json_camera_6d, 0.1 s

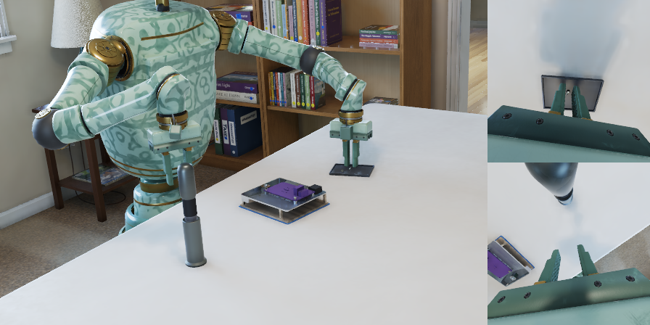R -146 33 1576, 8 94 34, -92 20 -33, 33. L 306 -1 1988, 5 95 30, 87 10 -48, 13. Base. Camera 1476, -8 -94 -34
{"right": {"position": [-0.146, 0.033, 1.576], "rotation": [0.381, 0.291, -0.877, -0.921, 0.198, -0.335], "gripper": 0.033}, "left": {"position": [0.306, -0.001, 1.988], "rotation": [0.484, -0.286, 0.827, 0.874, 0.101, -0.476], "gripper": 0.013}, "base": [0.000, 0.000, 0.000]}

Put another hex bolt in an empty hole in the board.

{"right": {"position": [-0.145, 0.033, 1.576], "rotation": [0.381, 0.291, -0.877, -0.921, 0.198, -0.335], "gripper": 0.033}, "left": {"position": [0.306, 0.002, 1.989], "rotation": [0.483, -0.286, 0.827, 0.874, 0.101, -0.476], "gripper": 0.013}, "base": [0.000, 0.000, 0.000]}
